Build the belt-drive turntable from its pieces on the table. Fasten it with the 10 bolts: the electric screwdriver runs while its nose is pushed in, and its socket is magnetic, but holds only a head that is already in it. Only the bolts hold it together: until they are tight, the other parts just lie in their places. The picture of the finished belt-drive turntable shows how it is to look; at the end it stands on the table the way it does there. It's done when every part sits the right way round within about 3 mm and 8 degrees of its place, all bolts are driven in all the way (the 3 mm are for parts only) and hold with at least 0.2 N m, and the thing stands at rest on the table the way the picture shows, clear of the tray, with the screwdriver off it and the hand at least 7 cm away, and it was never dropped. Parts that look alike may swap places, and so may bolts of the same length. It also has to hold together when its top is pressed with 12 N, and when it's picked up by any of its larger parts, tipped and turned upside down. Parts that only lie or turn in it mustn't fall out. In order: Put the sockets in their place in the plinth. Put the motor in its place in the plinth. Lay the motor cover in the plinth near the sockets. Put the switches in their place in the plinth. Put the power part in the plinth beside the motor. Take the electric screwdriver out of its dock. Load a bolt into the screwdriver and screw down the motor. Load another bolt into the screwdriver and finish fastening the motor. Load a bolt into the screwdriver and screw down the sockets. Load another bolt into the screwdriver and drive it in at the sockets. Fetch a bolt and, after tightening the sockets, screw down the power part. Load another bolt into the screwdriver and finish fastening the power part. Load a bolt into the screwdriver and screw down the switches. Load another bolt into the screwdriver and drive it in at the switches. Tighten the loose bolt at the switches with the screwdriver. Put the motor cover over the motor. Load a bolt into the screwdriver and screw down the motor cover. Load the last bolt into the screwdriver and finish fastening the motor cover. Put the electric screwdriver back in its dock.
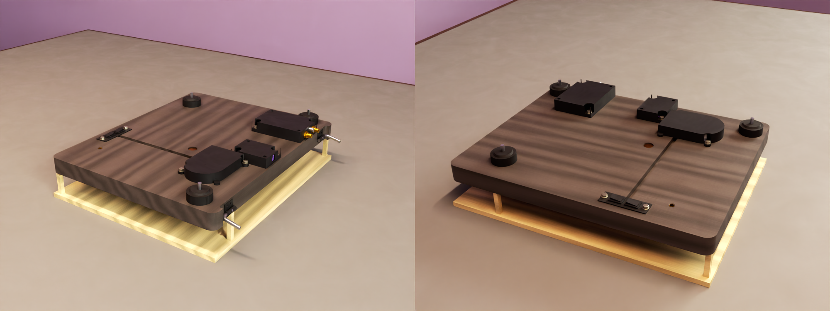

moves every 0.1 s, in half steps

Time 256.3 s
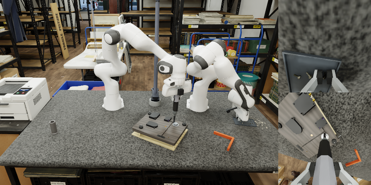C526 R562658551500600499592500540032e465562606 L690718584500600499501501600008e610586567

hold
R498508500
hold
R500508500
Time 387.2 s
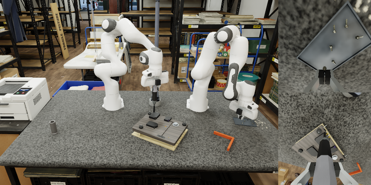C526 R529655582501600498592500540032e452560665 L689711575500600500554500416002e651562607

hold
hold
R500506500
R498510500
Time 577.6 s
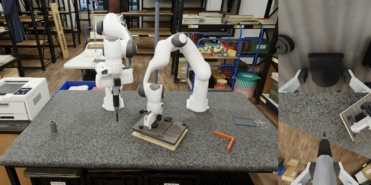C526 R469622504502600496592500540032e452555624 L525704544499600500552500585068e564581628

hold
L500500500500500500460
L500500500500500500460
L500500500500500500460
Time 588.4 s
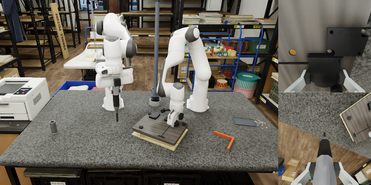C526 R469622504502600496592500540032e452555624 L562704548500600500551500586049e581567622

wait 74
L500500500500500500514
L500500500500500500511
hold
hold
hold
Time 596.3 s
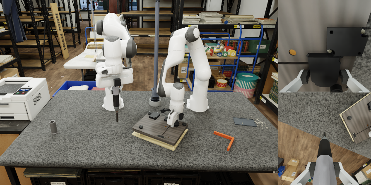C526 R469622504502600496592500540032e452555624 L562704548499600500551500586060e581567622

hold
L500496500
L502478500
L502458500
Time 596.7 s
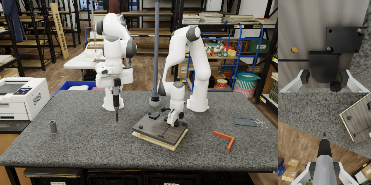C526 R469622504502600497592500540032e452555624 L562701548499600500551500586060e582566622

L502444498e566464509
L500438498
L502436500e557474529
L502430502500500498500e519490569
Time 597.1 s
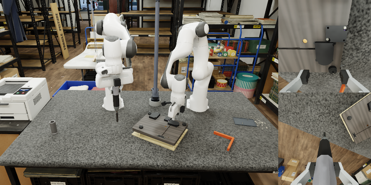C526 R469622504502600497592500540032e452555624 L563688548499600500551500586060e596559626

L500416500
L494404502
L494398504
L496396504500502500500
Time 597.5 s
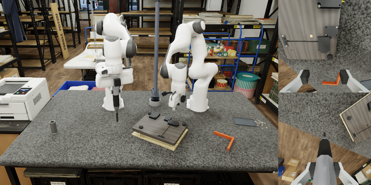C526 R469622504502600497592500540032e452555624 L563668549500600500551501586060e596561646

L500394500e497522572
L506394492502506500500
L511392483502510498500
L521398475502514498500
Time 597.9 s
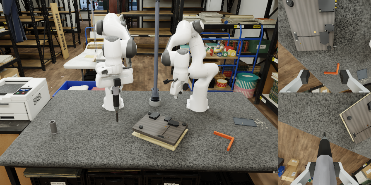C526 R469622504502600497592500540032e452555624 L564646547500600500556500583060e596564658

L528404465500518500500
L540418452500522500500
L551432440500524500500
L561450433500524500500
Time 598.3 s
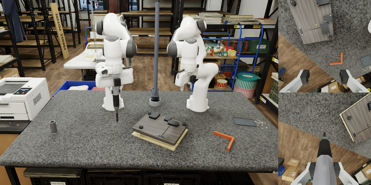C526 R469622504502600496592500540032e452555624 L574630536500600500568500573060e599562654

L569464433500524500500e511482445
L575474438500526498500
L586478448500526498500
L592484460500524500500
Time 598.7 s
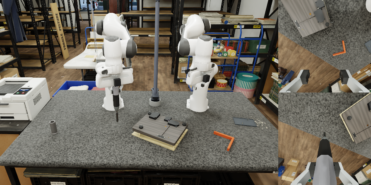C526 R469622504502600496592500540032e452555624 L591625525500600500581500558060e603558643

L595488467500524500500
L597492473500524500500
L597496479498524500500
L597496485498524500500
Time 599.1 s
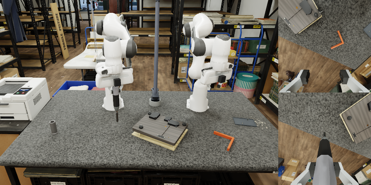C526 R469622504502600496592500540032e452555624 L611623519500600500591500543060e608556639

L602498489500524498500
L606498493500524498500e511496485
L606500497500524500500
L606502503498524500500
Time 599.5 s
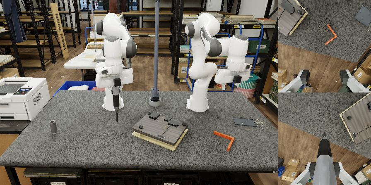C526 R469622504502600496592500540032e452555624 L633623518500600500597500525060e611555636

L606504507498522500500
L603506513500524498500
L599512521500524498500
L594520532500524500500
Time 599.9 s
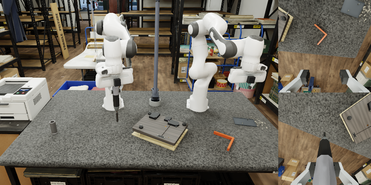C526 R469622504502600496592500540032e452555624 L654625522500600500600500507060e615555634

L592524542500524500500
L584528548500524498500
L577534552498524498500
L571538559498524500500
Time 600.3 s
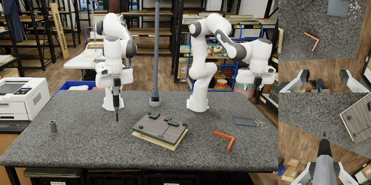C526 R469622504502600496592500540032e452555624 L672631532500600499599500488060e617555636

L565538567500522500500
L561538571500522498500e491502518
L560540575500524498500
L558540579500524500500
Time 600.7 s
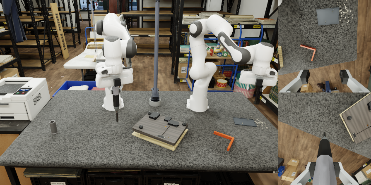C526 R469622504502600496592500540032e452555624 L685640548500600499595500470060e616555640

L554540582500524500500
L552542582500524500500
L550546580500524500500
L548552576502524500500
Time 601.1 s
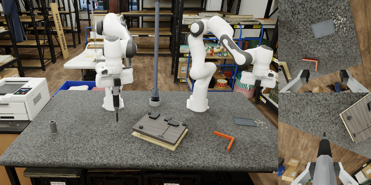C526 R469622504502600496592500540032e452555624 L696649565499600499588500453060e616556644

L543558572502524498500
L541566566500524498500
L537574556500524500500
L528586543502524500500
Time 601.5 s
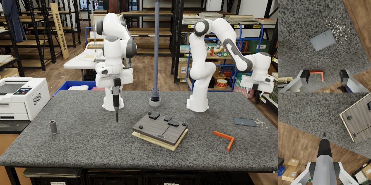C526 R469622504502600496592500540032e452555624 L704663578499600499578500437060e621555643

L517598525502524500500
L506606510500522500500
L502606500500520500500
L498604498500516498500
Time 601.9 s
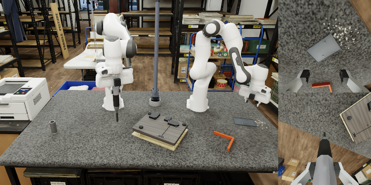C526 R469622504502600496592500540032e452555624 L706685580499600500567501425060e634554630

L498604500500510498500
L500602502500506498500
L502594502
L502578502
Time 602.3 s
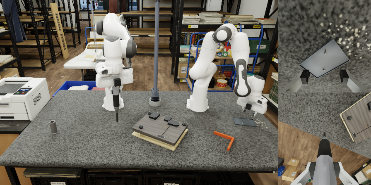C526 R469622504502600496592500540032e452555624 L706705580499600500563500422060e648560610

L502556502
L500534500
hold
L500504498
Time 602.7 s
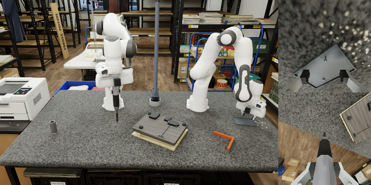C526 R469622504502600496592500540032e452555624 L706711581500600500563500423060e654564603

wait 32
L500500500500500500495
hold
hold
L500500500500500500495
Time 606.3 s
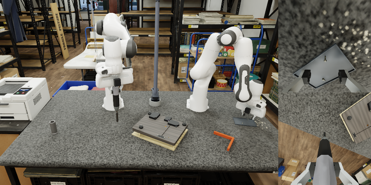C526 R469622504502600496592500540032e452555624 L706711581500600500564500423055e654564603

hold
L500500500500500500495
hold
L500500500500500500495
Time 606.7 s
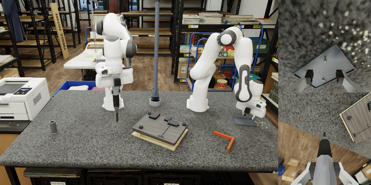C526 R469622504502600496592500540032e452555624 L706711581500600500564500423045e654564603

hold
L500500500500500500495
hold
L500500500500500500495
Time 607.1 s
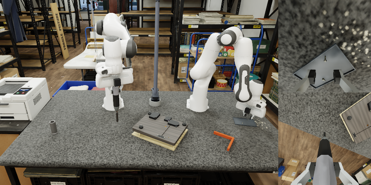C526 R469622504502600496592500540032e452555624 L706711581500600500564500423035e654564603

hold
L500500500500500500495
hold
L500500500500500500495
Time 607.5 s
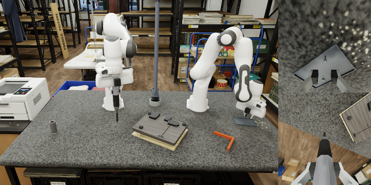C526 R469622504502600496592500540032e452555624 L706711581500600500564500423025e654564603

hold
L500500500500500500495
hold
L500500500500500500496
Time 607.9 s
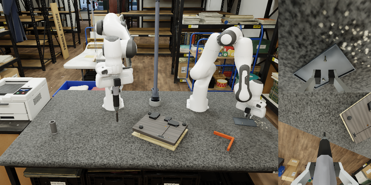C526 R469622504502600496592500540032e452555624 L706711581500600500564500423015e654564603

hold
hold
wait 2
L500504502500502500500
L502514502500504500500
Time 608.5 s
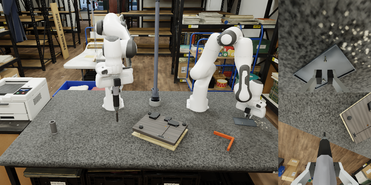C526 R469622504502600496592500540032e452555624 L706711581500600500563500422011e654564603

L502522502
L500522500500502500500
L500520500
L500518500
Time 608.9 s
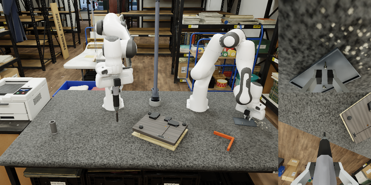C526 R469622504502600496592500540032e452555624 L706716581500600500562500421011e658567600

L502514500
L502508498
L500504498
L500502498
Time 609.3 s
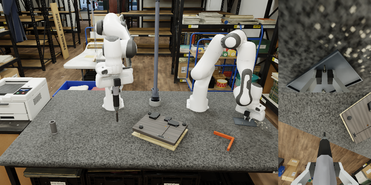C526 R469622504502600496592500540032e452555624 L706718581500600500562500421011e660569599

L500502500
hold
hold
L500500500500500500497
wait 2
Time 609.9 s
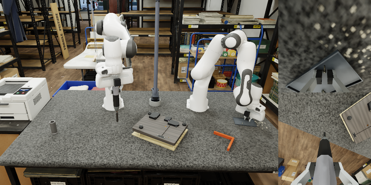C526 R469622504502600496592500540032e452555624 L706718580500600500562500421007e661569599

L500500500500500500497
hold
hold
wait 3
L500494498
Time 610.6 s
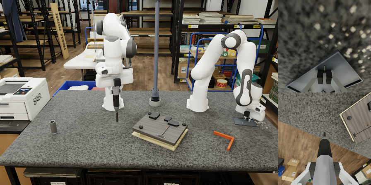C526 R469622504502600496592500540032e452555624 L706718580500600500562500421006e661569599

L498488496500498500500
L495486488500496500500
L495492480
L497500480
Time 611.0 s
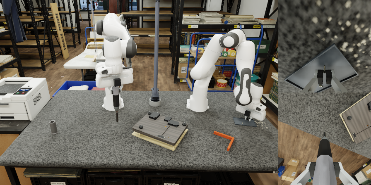C526 R469622504502600496592500540032e452555624 L706716578500600500563500423006e658567599

L497506484
L498510492
L500510496500500498507
L500506500
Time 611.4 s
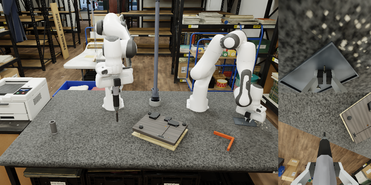C526 R469622504502600496592500540032e452555624 L705718576500600500563500423006e659569597

L500502500500500500500
hold
L500500500
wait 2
L502498500
L504496502
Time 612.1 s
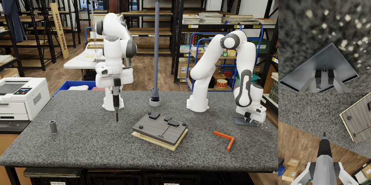C526 R469622504502600496592500540032e452555624 L705718576500600500563500423013e659569597

L508496504
L510498508
L512500509
L512500509
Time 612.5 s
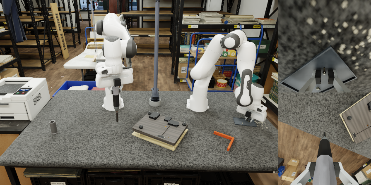C526 R469622504502600496592500540032e452555624 L707717577500600500563500423013e659569598

L512500507
L510500508
L504502506
L500504504
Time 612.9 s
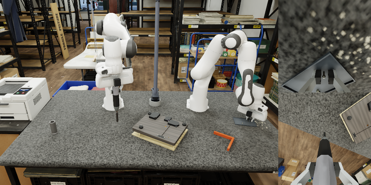C526 R469622504502600496592500540032e452555624 L709717579500600500563500423013e661569599

hold
L500504500
hold
L500504500
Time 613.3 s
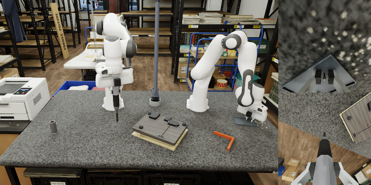C526 R469622504502600496592500540032e452555624 L709718579500600500563500423013e661570598

hold
hold
L500500502500500500496
hold
hold
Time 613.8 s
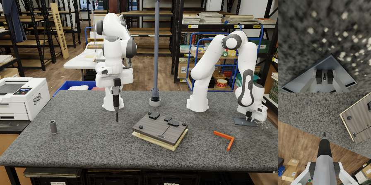C526 R469622504502600496592500540032e452555624 L709718579500600500563500423008e661570598

L500502500500500500497
L500502500500500500497
hold
L500500498500500500497
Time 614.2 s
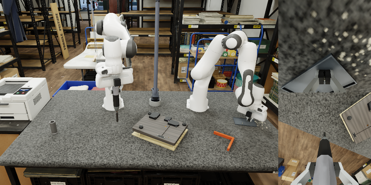C526 R469622504502600496592500540032e452555624 L709718579500600500563500423002e661570598

hold
hold
L500502502500500500504
hold
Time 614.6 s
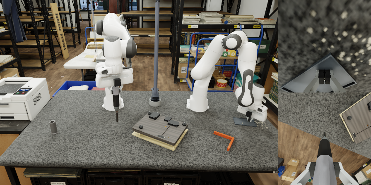C526 R469622504502600496592500540032e452555624 L709718579500600500563500423002e661570598

hold
hold
L500500500
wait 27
R500496500
R500482500 L500486500
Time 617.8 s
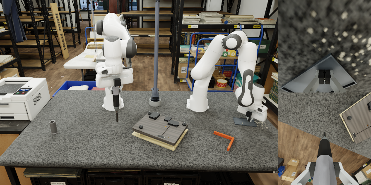C526 R469622504502600496592500540032e452555624 L709718579500600500563500423002e661570598

R500466502 L498466496
R514446501 L489446480498502502500
R534438502 L474436461498504504500
R562446507 L455440442494508510500
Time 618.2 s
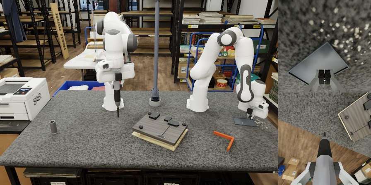C526 R472613504502600497592500540032e452555625 L707708575499600499562500422002e652563603

R583462510 L441454429489512515500
R599478511 L434466423485516521500
R599484509 L432470423485518525500
R600490507 L428472427485518527500
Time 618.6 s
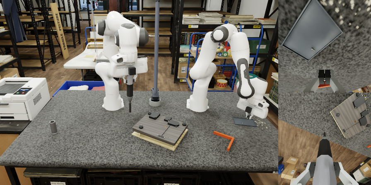C526 R491607507501600496592500540032e454555623 L694700560486599491554500416002e645559608

R602494507 L425474431485518527500
R603496509 L421476434485518527500
R603496511 L419478438485520527500
R601496511 L415476444487520527500
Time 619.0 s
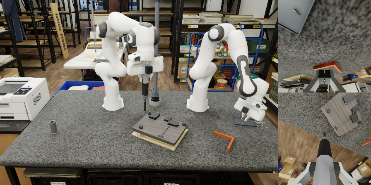C526 R512606509501600496592500540032e455556617 L678695546467593485542500409002e641558608

R601498511 L410472450489518529500
R599500511e504516450 L406470458489518529500
R599502515 L402472465489518529500
R597500513 L400474469489518531500
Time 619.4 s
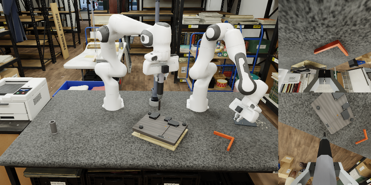C526 R530607511501600496592501540032e456560606 L661690538450585484531500405002e637558608

R599498513 L401476471491518530500
R593500510 L397476473493520530500
R582500506 L395474475495520530500
R562504505 L395474475495518530500
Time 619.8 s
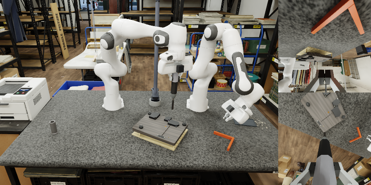C526 R552607514501600496592500540032e462566595 L637684532430571489516501401002e635558607

R542506504 L395476477495518530500
R522504501 L395478477497518530500
L399480477497518530500
L399482477500518532500
